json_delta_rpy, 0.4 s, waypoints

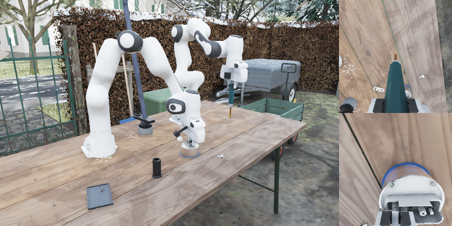R 440 -24 839, 1 2 -100, -94 34 0, 13. L 461 305 1108, 0 -1 -100, 95 -31 0, 28. Camera 1232 -954 1387, -69 66 -30, 69 72 0

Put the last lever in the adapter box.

{"right": {"position": {"x": 8.3, "y": 6.7, "z": 15.7}, "rotation": {"roll": 0.0, "pitch": 0.0, "yaw": 1.0}, "grip": 0.22}, "left": {"position": {"x": 0.0, "y": -0.1, "z": 1.0}, "grip": 0.00}}
